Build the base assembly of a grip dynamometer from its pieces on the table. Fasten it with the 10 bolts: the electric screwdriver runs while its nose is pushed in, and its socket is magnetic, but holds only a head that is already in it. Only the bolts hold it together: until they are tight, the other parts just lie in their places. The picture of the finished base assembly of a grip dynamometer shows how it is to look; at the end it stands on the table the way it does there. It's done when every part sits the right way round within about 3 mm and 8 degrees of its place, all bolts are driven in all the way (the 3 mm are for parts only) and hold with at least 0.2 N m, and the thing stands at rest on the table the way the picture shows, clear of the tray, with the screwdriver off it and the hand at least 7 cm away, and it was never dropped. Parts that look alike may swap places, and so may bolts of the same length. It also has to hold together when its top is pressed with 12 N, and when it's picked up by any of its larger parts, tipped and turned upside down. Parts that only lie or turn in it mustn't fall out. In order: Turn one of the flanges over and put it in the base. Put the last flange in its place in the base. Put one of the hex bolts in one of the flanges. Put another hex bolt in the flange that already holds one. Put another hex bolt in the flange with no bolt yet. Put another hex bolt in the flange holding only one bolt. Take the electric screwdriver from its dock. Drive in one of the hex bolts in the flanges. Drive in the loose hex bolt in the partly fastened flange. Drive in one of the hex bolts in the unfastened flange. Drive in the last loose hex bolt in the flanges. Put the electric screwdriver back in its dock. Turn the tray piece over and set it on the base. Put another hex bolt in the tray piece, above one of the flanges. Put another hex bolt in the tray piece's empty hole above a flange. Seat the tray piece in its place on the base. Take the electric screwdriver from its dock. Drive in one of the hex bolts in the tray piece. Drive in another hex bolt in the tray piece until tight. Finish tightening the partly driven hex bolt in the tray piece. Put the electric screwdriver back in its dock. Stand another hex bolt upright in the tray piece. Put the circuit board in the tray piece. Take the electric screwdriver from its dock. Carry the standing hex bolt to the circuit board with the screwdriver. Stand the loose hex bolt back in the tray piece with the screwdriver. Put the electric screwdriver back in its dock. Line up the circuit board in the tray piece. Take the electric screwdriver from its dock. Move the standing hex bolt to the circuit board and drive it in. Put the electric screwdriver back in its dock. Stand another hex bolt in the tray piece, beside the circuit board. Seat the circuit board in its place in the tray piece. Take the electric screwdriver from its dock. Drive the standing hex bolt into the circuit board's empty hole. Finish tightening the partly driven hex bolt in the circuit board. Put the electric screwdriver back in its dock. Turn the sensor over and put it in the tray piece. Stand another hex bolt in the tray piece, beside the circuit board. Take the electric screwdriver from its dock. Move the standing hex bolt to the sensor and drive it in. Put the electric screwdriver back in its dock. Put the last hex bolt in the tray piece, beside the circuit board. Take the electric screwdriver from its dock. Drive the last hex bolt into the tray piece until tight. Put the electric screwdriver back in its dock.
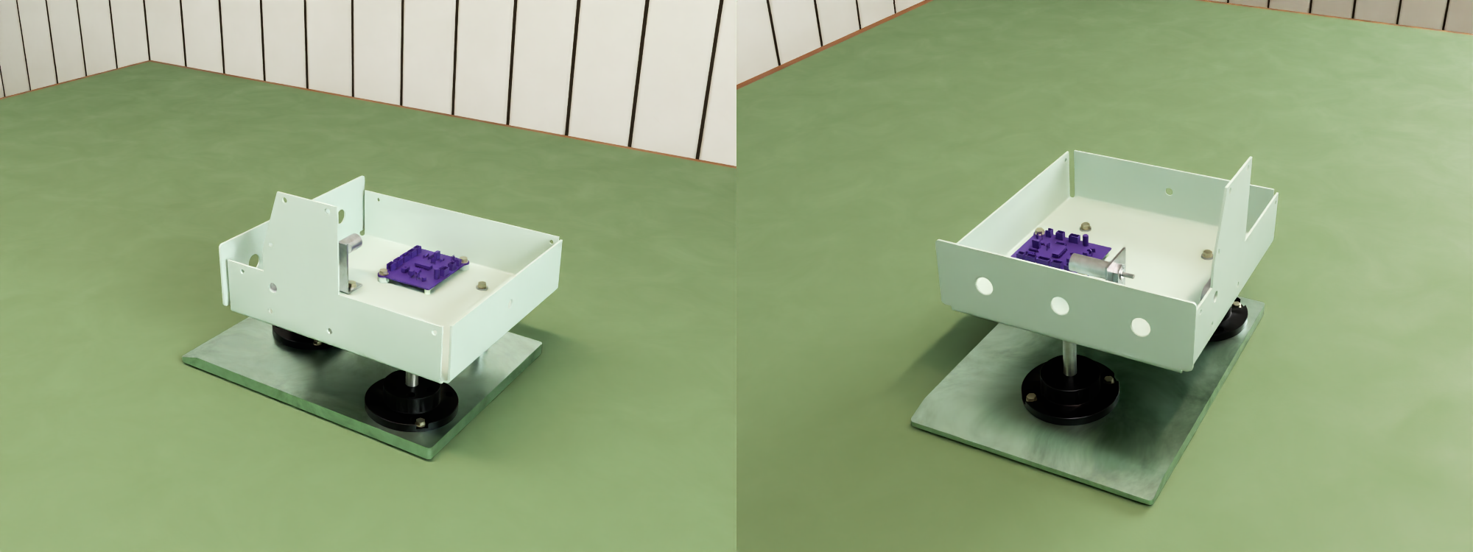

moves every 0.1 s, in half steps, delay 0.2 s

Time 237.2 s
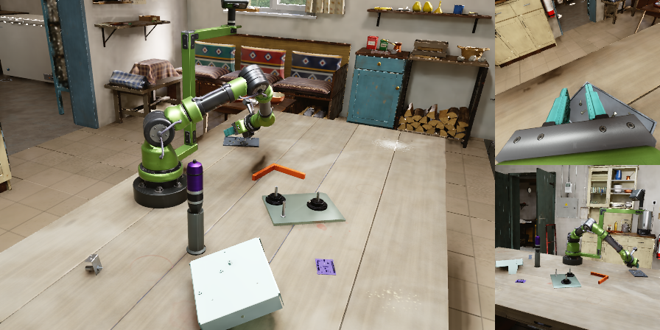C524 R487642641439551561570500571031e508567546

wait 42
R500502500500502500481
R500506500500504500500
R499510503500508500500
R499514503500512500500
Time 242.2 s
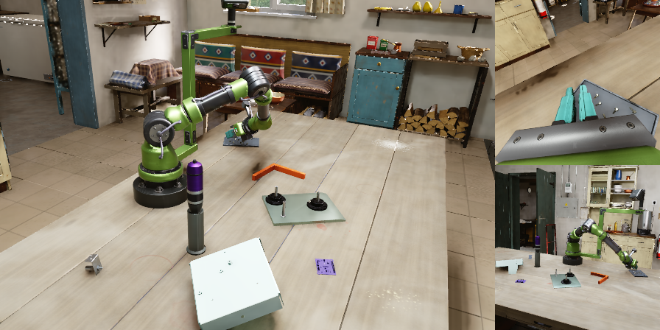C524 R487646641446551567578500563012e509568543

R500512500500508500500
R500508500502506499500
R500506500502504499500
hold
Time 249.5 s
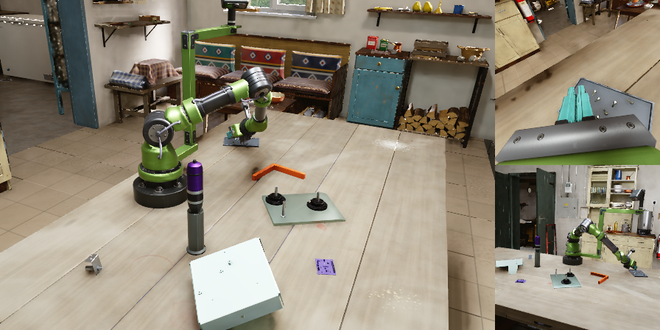C524 R491641638452553570585505553006e507562539

R570454435465526520500
R570454435466526521500
R570454435466528521500
R568458431465530520500
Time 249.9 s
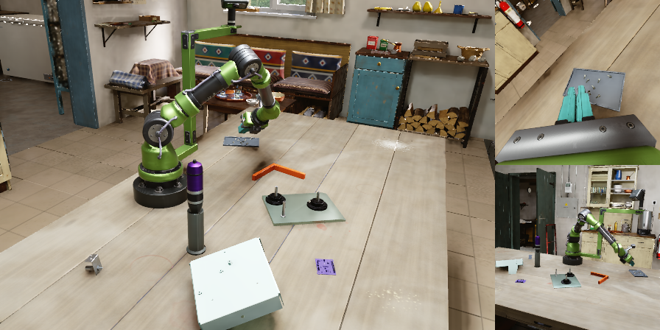C524 R503633627456562565590526536006e497547536

R569464427464532518500
R569474422464534518500
R565480418464534518500
R560484413464536518500
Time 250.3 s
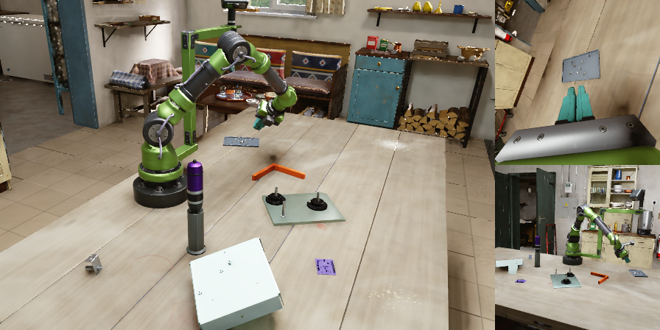C524 R520624609462573557589546501006e491541534

R558488412465538515500
R557492410467540514500
R556496408466540512500
R556500408468540512500e505502487
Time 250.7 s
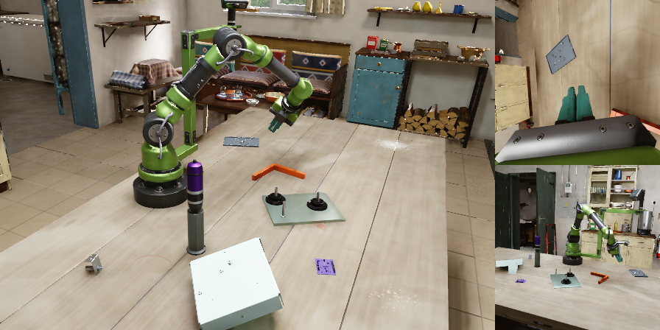C524 R532621591467582548578552465006e489538533

R556502408470542511500
R555506404469544509500
R552508403468544507500
R548512405470544506500
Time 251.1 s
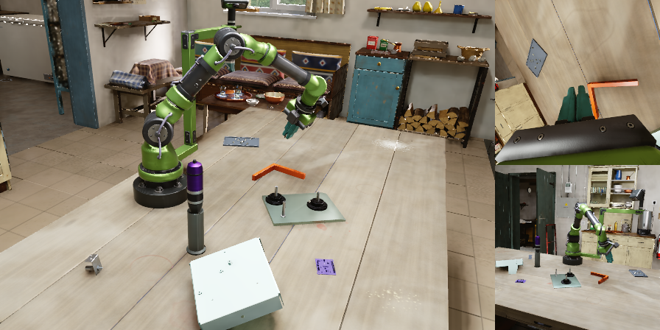C524 R543621573473588539561547436006e490539530

R545514402472546506500
R540516400473546503500
R536520397475546502500
R534524398476546500500
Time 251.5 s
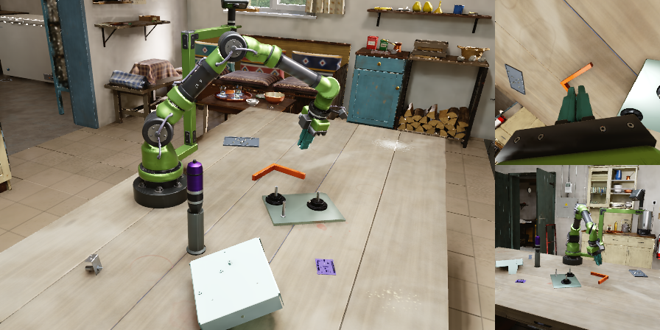C524 R553623552480594527533533411006e493541529

R532528399476548500500
R528532399477548497500
R525534397479546496500
R523532396478546494500
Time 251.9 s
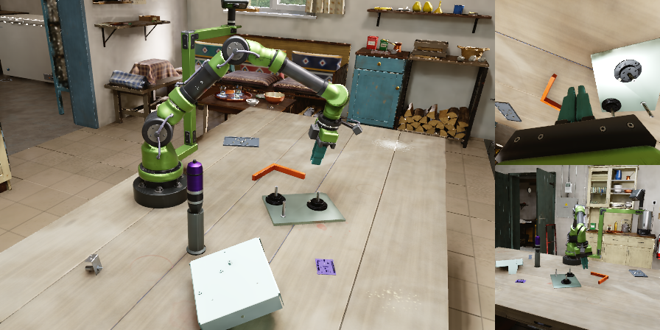C524 R561629528488598515495514401006e496544527

R519532403480544494500
R516534417484540494500
R512536438489528496500
R508534468494514496500e515520504
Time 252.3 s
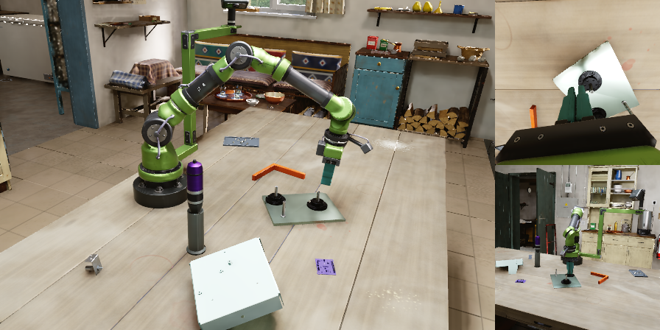C524 R564635509494600505467503406006e499548525

R502526490
R501514502
hold
hold
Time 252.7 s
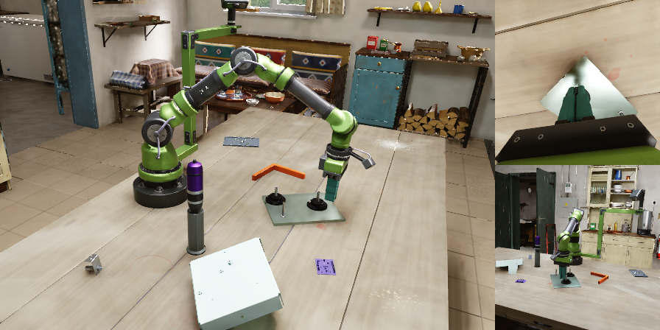C524 R566642503497600501458500409006e501550525

hold
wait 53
R500508500
R500520500
R498526501e511514510
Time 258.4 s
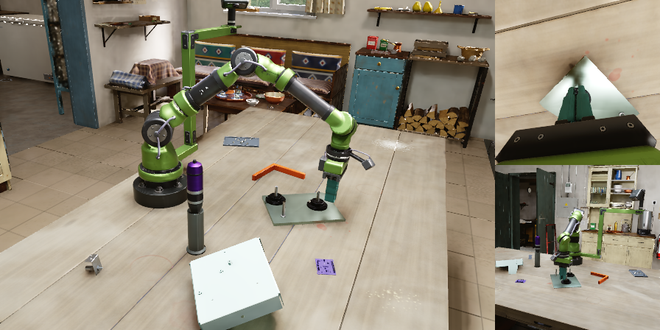C524 R566643504497600501458500409006e502551525

R499524503
R501516502
R500508500
R500506500
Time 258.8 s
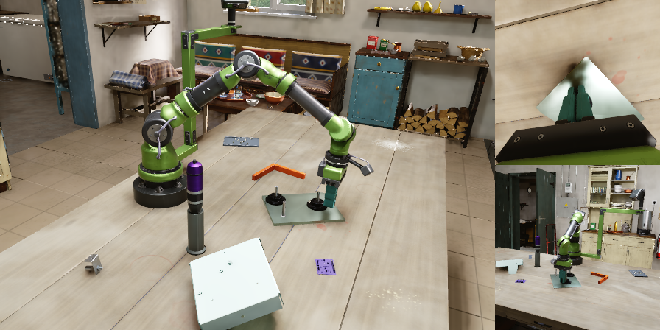C524 R566647504497600501458500409006e503553527

R498506501
R499506498
hold
R499506498
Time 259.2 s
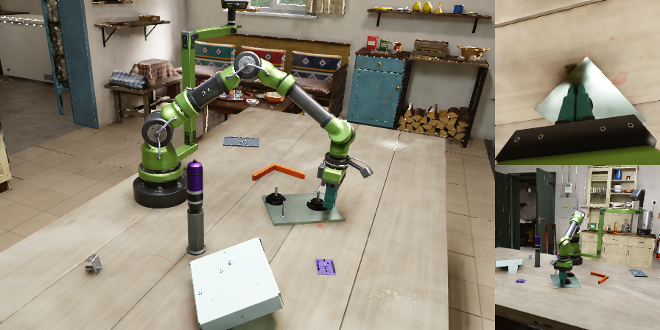C524 R566648504497600502458500409006e503553527

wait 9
R498504496
R497504497
hold
hold
R497506499
R496506500
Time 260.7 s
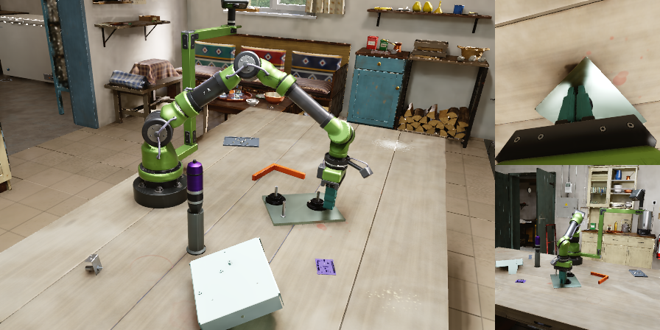C524 R565648504497600502458501409006e503553526

hold
R496506500499500503500
R497504497500500504500
R497504497502500506500
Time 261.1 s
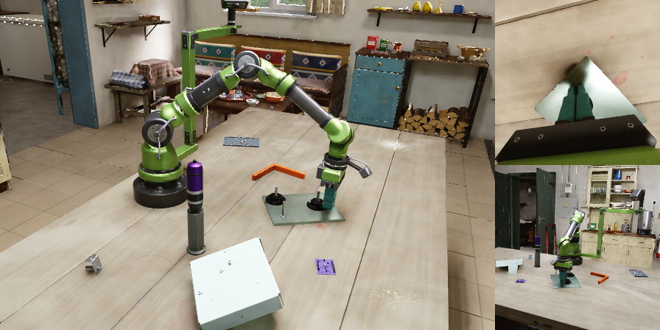C524 R565648504497600502458500409006e503553527

R497504499502500506500
R497502499501500506500
R499502498501500506500
hold
